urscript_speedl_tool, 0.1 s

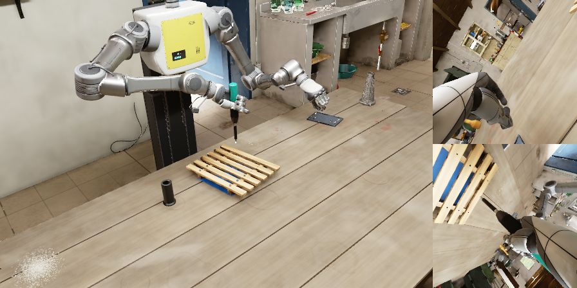R 74 604 1285, 89 27 -36, 19 49 85, 0, tips 25 83 120, 25 78 91, 6 49 78, -12 46 77. L 420 767 1580, 43 89 -10, -39 29 88, 0, tips 18 -40 122, 19 -62 124, 6 -47 80, -11 -44 71. Base. Camera 876, -4 50 87, 100 7 0

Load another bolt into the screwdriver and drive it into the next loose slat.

speedl(in_tool([0.097, -0.034, -0.118, 0.12, 0.10, 0.06]), a=5) # right
rq_move(255) # right
set_thumb([0.000, 0.000, 0.000]) # right
set_index([0.000, 0.000, 0.000]) # right
set_middle([0.000, 0.000, 0.000]) # right
set_ring([0.000, 0.000, 0.000]) # right
speedl(in_tool([-0.090, 0.047, 0.051, -0.35, 0.28, -0.49]), a=5) # left
rq_move(255) # left
set_thumb([0.000, 0.000, 0.000]) # left
set_index([0.000, 0.000, 0.000]) # left
set_middle([0.000, 0.000, 0.000]) # left
set_ring([0.000, 0.000, 0.000]) # left
set_base([0.000, 0.000, 0.00])
